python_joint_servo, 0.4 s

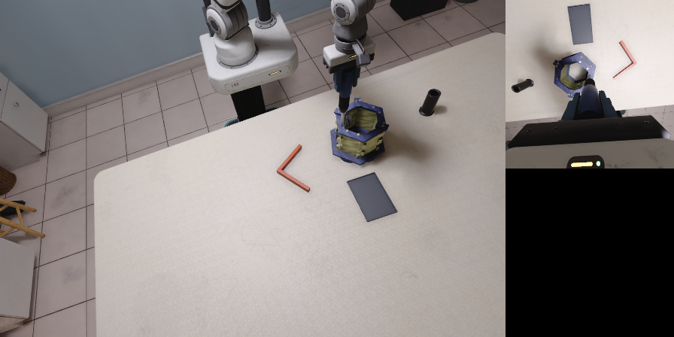R joints -29 18 103 -1 58 28, 497 241 310, 3 1 -100, 2 -100 0, 34. Torso joints 515. Base. Camera 1062 -42 937, -53 -2 -85, 23 96 -17
arm.servo_j([-0.506, 0.318, 1.798, -0.010, 1.007, 0.496])
arm.gripper.move(0.034)
torso.move(0.515)
base.move(0.000, 0.000, 0.000)

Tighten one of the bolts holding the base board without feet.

arm.servo_j([-0.506, 0.330, 1.809, -0.008, 0.986, 0.494])
arm.gripper.move(0.020)
